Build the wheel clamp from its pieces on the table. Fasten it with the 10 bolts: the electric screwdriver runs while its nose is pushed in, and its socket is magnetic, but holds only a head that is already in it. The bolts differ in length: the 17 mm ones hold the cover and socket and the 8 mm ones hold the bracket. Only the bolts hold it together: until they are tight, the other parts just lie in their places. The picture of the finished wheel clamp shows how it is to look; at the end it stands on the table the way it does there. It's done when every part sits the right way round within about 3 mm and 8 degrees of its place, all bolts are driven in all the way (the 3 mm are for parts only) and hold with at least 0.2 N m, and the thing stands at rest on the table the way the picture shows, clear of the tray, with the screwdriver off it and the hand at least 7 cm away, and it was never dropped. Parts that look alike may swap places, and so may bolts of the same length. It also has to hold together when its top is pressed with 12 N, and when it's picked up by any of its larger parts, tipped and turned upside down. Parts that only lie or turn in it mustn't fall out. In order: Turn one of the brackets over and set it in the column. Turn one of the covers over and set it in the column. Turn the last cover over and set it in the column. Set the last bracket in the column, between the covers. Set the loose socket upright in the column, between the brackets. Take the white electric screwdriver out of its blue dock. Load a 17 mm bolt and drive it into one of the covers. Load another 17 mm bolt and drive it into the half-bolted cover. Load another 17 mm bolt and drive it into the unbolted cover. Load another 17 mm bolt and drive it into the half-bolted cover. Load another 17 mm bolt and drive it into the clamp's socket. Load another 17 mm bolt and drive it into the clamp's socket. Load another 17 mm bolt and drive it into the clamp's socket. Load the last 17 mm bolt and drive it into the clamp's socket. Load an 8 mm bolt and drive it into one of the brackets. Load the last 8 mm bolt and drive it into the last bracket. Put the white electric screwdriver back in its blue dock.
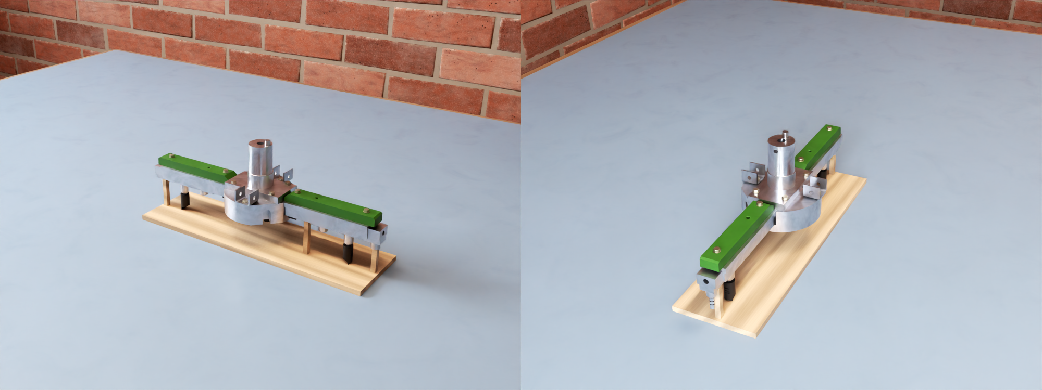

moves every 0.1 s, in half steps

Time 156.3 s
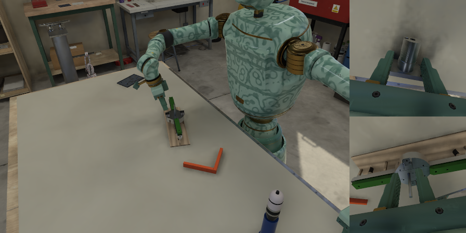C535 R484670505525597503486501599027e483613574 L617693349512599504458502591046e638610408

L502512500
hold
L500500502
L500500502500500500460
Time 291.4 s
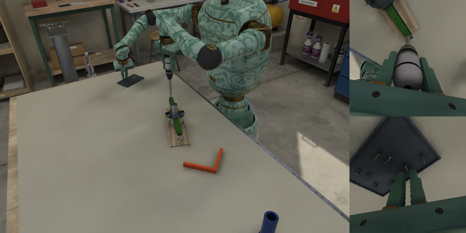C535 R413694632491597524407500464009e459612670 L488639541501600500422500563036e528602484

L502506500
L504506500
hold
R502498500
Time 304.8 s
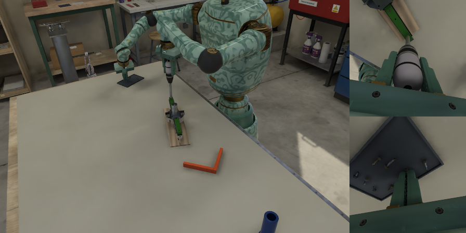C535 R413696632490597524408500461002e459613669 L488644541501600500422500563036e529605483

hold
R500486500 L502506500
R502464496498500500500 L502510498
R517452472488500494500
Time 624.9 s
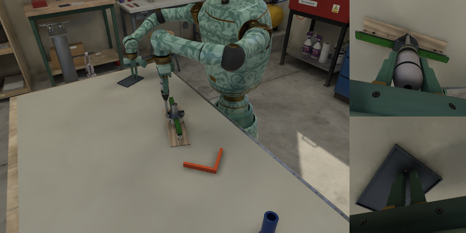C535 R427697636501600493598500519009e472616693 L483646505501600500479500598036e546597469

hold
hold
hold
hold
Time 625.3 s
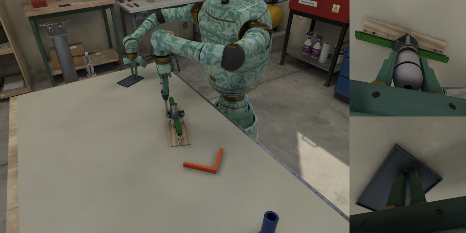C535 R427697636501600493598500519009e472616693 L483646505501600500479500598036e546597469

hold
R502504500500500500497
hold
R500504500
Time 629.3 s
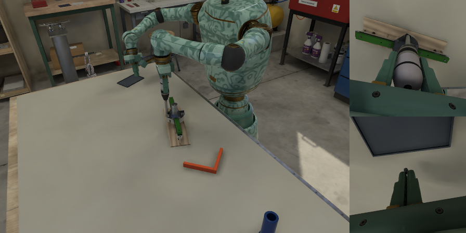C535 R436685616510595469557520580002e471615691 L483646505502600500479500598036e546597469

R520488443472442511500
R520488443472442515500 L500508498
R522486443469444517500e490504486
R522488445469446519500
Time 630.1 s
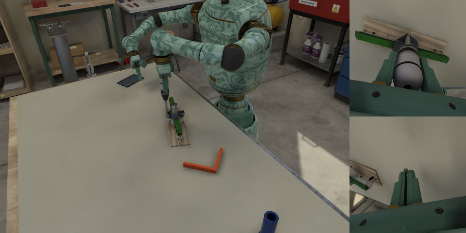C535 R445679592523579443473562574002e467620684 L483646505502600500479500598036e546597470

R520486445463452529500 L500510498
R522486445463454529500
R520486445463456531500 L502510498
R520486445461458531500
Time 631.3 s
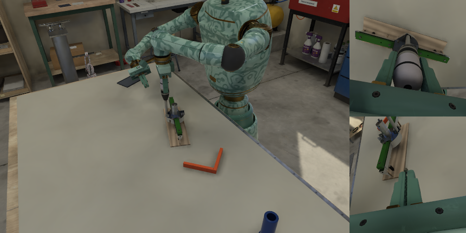C535 R458671556539541417408521466002e466638667 L483646505501600500479500598036e546597469

R513490464469482527500
R509494476481488517500
R504496488492494510500 L502514500
hold
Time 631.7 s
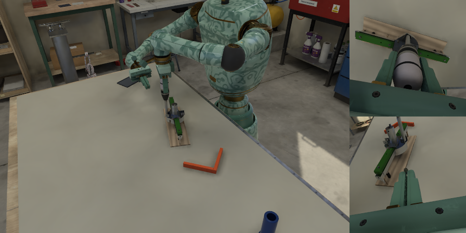C535 R460669550542534416410501456002e467642662 L483646506501600500479500598036e546597469

L500514498
hold
hold
hold
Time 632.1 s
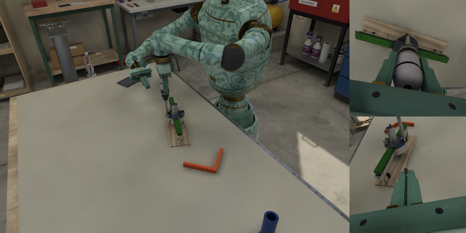C535 R460669551542534416410500456002e467642662 L483646506501600500479500598036e546597469

hold
hold
hold
hold
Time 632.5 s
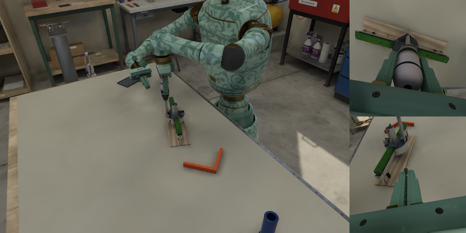C535 R460669551542534416410500456002e467642662 L483646506501600500479500598036e546597469

L500506498
L500500498
L500492498
L502490498
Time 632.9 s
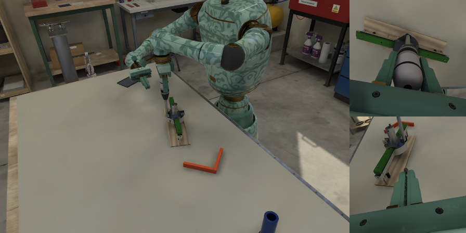C535 R459669550542534416410500456002e467642662 L483645505502600500479501598036e546596470

R500500500 L502494500
hold
hold
L500496500
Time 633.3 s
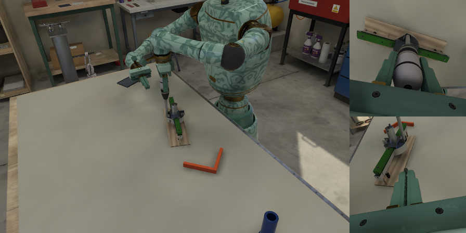C535 R459669550542534416410500456002e467642662 L483645505502600499479501598036e546596470

hold
hold
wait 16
L502494502
L502488502
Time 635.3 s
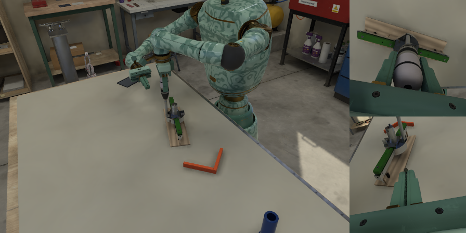C535 R459669550542534416410501456002e467642662 L483644505502600499479501598036e546596470

L500482500
L500480500
L502480502
L502478502
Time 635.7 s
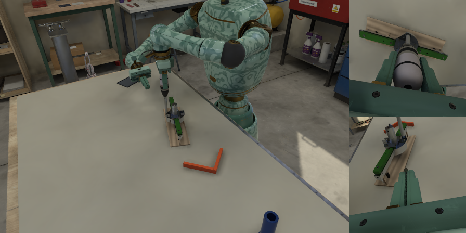C535 R459669550542534416410501456002e467642662 L483640505502600499479501598036e546594470

L502478500
hold
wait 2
L502496502
hold
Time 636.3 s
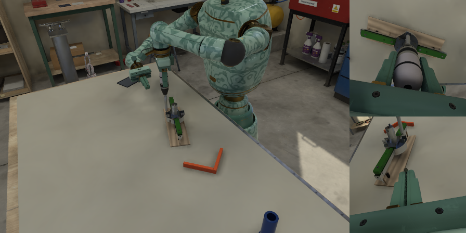C535 R459669550542534416410501456002e467642662 L483638505502600499479501598036e546592470

hold
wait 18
L502488500
L506468500
L516446502
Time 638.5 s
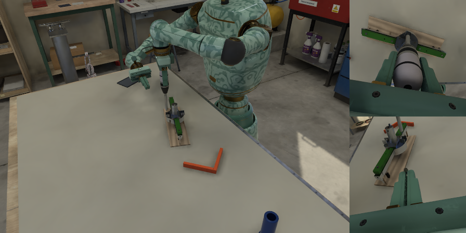C535 R459669550542534416410501456002e467642662 L484636505502600499479501598036e546591470

L532428505
L552426507
L568442510
L568474510
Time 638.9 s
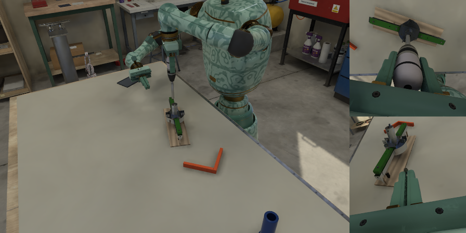C535 R459669550542534416410500456002e467642662 L494622506501600499479501598036e553583468

L550510507502498498500
L528534507
L510544504
L504544502
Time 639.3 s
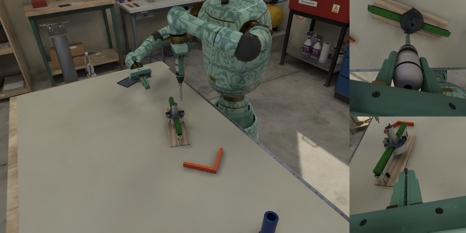C535 R459669550542534416410501456002e467642662 L501628508502600500478500598036e557587465

L502544500
L502540500
L502536500
L500526502
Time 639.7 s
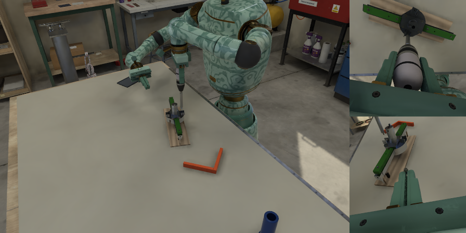C535 R459669550542534416410501456002e467642662 L501637507502600500478500598036e558593464

hold
L502500502
hold
hold
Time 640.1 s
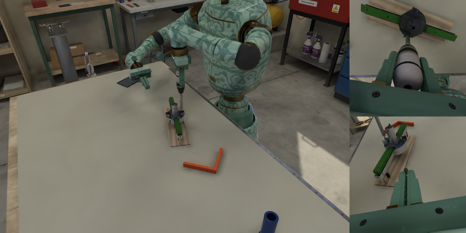C535 R459669550542534416410501456002e467642662 L501639508502600500478500598036e558594464

hold
hold
hold
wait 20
L500500500
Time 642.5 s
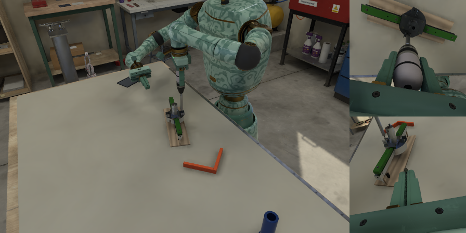C535 R459669550542534416410501456002e467642662 L501639508502600500478500598036e558594464

L500508498
L502514498
L502516500
L502512502
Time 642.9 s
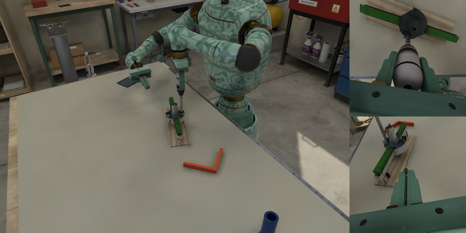C535 R459669550542534416410501456002e467642662 L501642507502600500478500598036e558595464

hold
hold
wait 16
L500498500
L500500500
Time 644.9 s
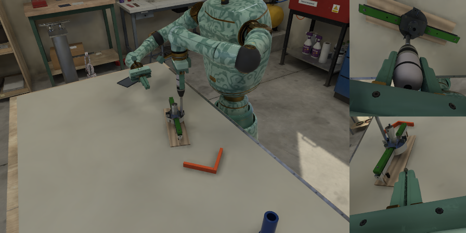C535 R459669550542534416410501456002e467642662 L501643507502600500478500598036e558596464

L500504500
L502504500
hold
hold
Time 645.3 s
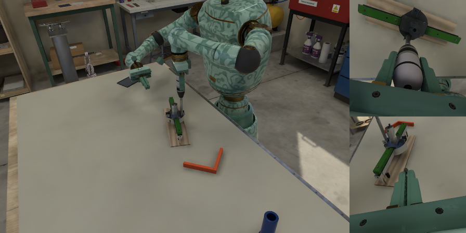C535 R459669550542534416410501456002e467642662 L501644507502600500478500598036e558597463

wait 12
L500498502
L500502502
L502504500
hold
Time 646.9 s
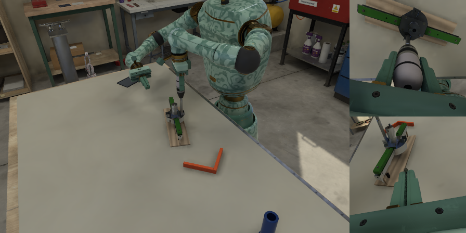C535 R459669550542534416410501456002e467642662 L501645507502600500478500598036e558597463

hold
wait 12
L500502502
L500506502
L500510500
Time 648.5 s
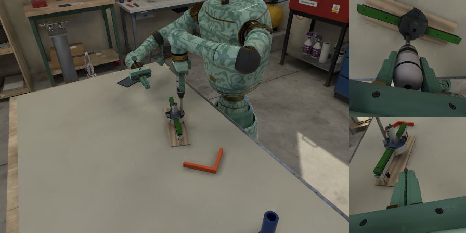C535 R459669550542534416410500456002e467642662 L501646507502600500478501598036e558597464

L502512500
hold
hold
hold
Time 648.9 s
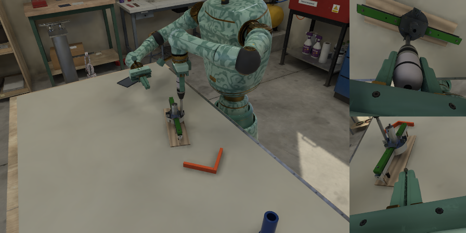C535 R459669550542534416410500456002e467642662 L501646507502600500478500598036e558598463

hold
L500508500
hold
hold
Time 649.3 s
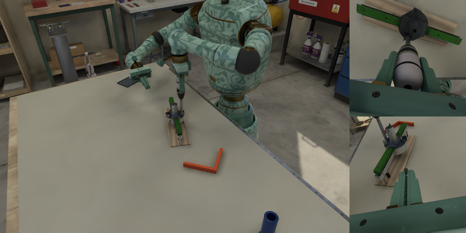C535 R459669550542534416410500456002e467642662 L501646507502600500478500598036e558598463

hold
hold
hold
hold
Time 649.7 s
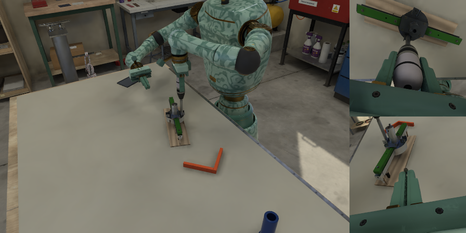C535 R459669550542534416410500456002e467642662 L501646507502600500478500598036e558598463

hold
hold
hold
L502508500
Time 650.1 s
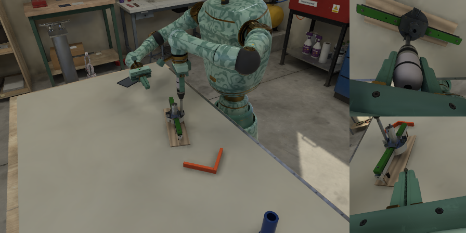C535 R459669550542534416410500456002e467642662 L501647507502600500478500598036e558598463

hold
hold
hold
hold
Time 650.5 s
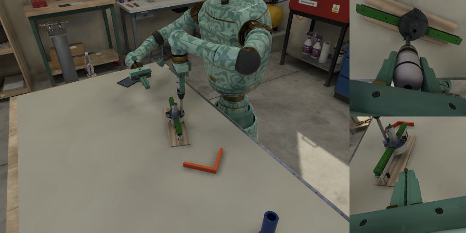C535 R459669550542534416410500456002e467642662 L501647507502600500478500598036e558598463

hold
hold
hold
L500508500
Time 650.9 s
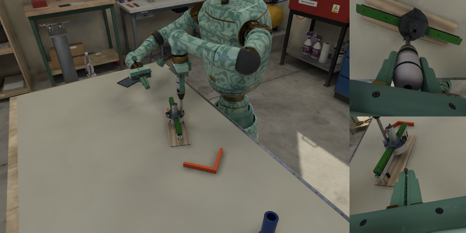C535 R459669550542534416410500456002e467642662 L501647507502600500478500598036e558598463

hold
hold
hold
hold
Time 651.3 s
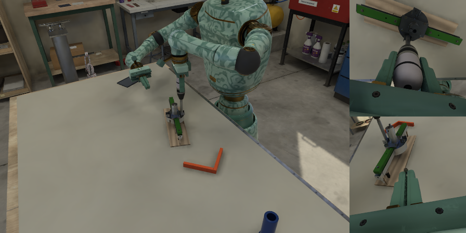C535 R459669550542534416410500456002e467642662 L501647507502600500478500598036e558598463

hold
hold
hold
L500506502500502500500
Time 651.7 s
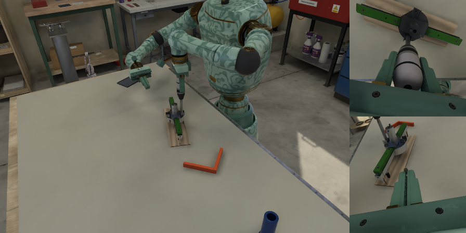C535 R459669550542534416410500456002e467642662 L501647507502600500477500597036e558598463

hold
hold
L502506500
hold
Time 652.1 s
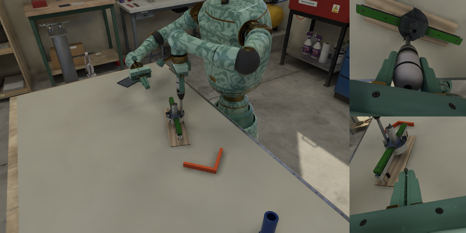C535 R459669550542534416410500456002e467642662 L501647507502600500479501598036e557598464

hold
hold
hold
hold
hold
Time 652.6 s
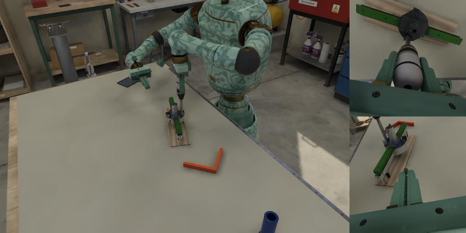C535 R459669550542534416410500456002e467642662 L501647507502600500479501598036e558598463

L500502500500498500500
L500498500500494500500
L500486500500492500500
L502472500500494500500
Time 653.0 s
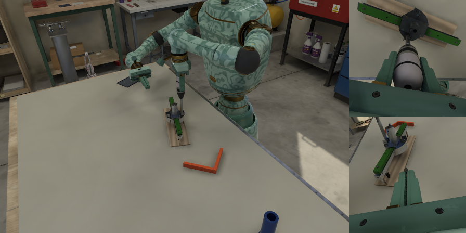C535 R459669550542534416410501456002e467642662 L500645507502600500474501597036e557597464

L502472500
L502484502
hold
hold
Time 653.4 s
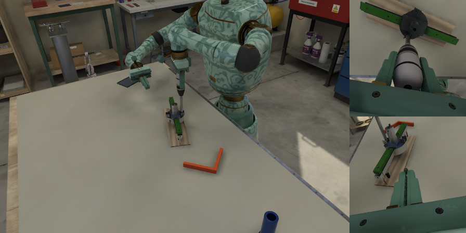C535 R459669550542534416410500456002e467642662 L501642507502600500474501597036e557596464

hold
hold
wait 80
L500494500
L500478500
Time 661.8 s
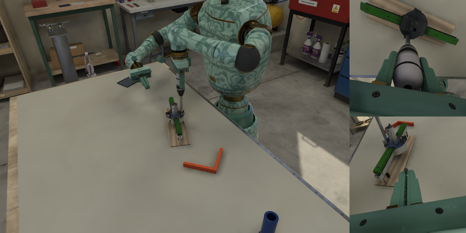C535 R459669550542534416410501456002e467642662 L501642507502600500474501597036e557596464

L502460502
L502446502
L500438504
L486440516500502500500
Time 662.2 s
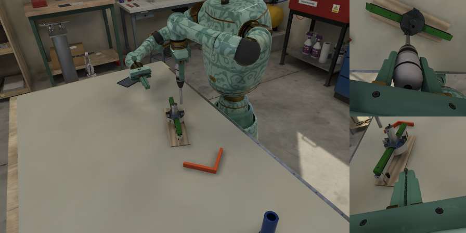C535 R459669550542534416410500456002e467642662 L500630508502600500474501597036e557590465

L471446531500506500500
L453464549500510500500
L440480562500512502500
L436490568498514502500e422494552
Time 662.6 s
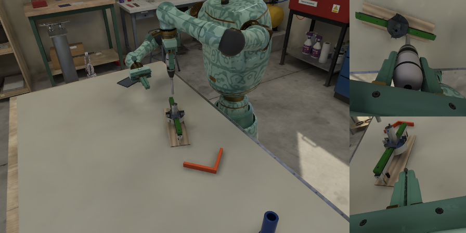C535 R459669550542534416410501456002e467642662 L489624519502600500482501598036e545584472

Re498498502 L436492570498516502500
L434492570500514500500
L434492570500514502500
L434494570500514502500
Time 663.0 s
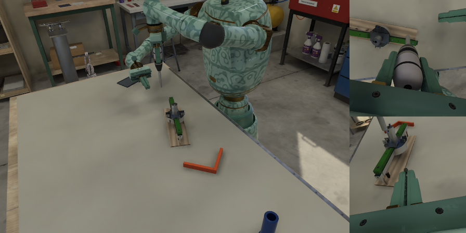C535 R459669550542534416410500456002e467642662 L475623534502600499493502600036e530582486

L432494570500514502500
L436494566500514502500
L444494562500514502500
L457494551500510502500
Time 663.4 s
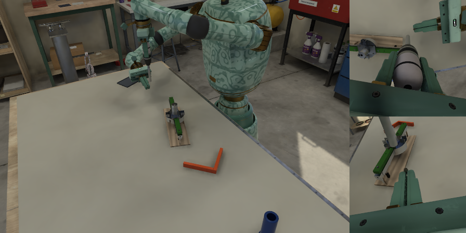C535 R459669550542534416410501456002e467642662 L462622548503600498503501600036e519579504

L469496535498508502500
L484496516
L496496504
hold
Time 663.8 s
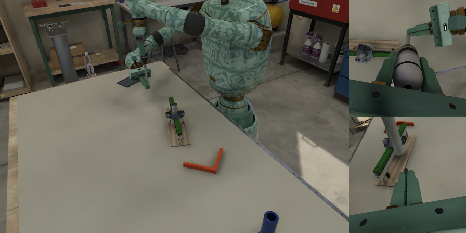C535 R459669550542534416410500456002e467642662 L458622552502600498506502600036e516579511

hold
hold
hold
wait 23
R502488500
